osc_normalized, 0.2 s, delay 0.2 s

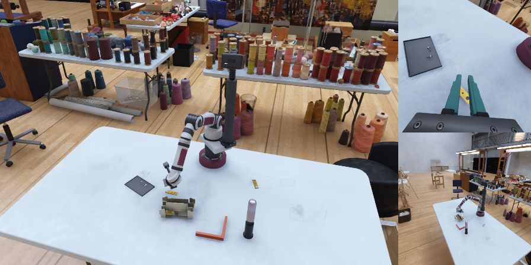R 343 117 59, -15 -67 -73, -99 13 8, 15. Camera 774 1251 1174, -40 -73 -55, -88 48 0

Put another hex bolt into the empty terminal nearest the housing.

[0.011, -0.028, 0.013, 0.029, 0.035, -0.423, 0.62]
